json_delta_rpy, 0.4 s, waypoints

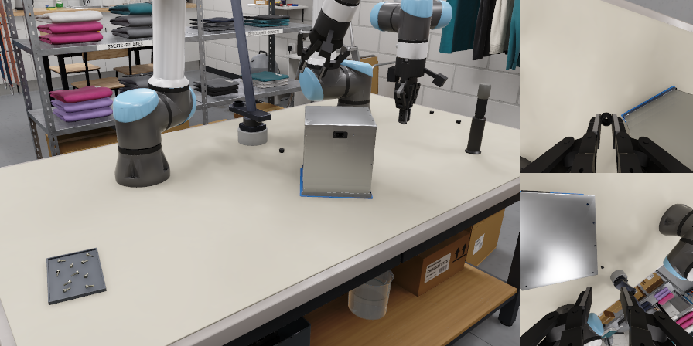R 352 -60 307, -48 1 -88, -61 -73 32, 40. L 465 177 173, 1 0 -100, 28 -96 0, 15. Camera 1220 -866 521, -74 54 -39, 59 81 0

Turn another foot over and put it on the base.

{"right": {"position": {"x": -94.1, "y": 31.0, "z": -1.7}, "rotation": {"roll": 0.7, "pitch": -7.8, "yaw": 3.7}, "grip": 0.35}, "left": {"position": {"x": -39.4, "y": -61.5, "z": 58.9}, "rotation": {"roll": -0.4, "pitch": 0.5, "yaw": 10.6}, "grip": 0.13}}
